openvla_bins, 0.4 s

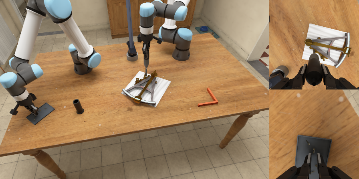R -623 140 1036, 3 69 72, -89 -31 33, 14. L 78 -236 1083, 5 69 72, -27 70 -66, 37. Camera 1625, -3 -69 -72

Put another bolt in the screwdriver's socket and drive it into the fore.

128 128 128 128 128 128 42 128 132 133 128 128 128 80
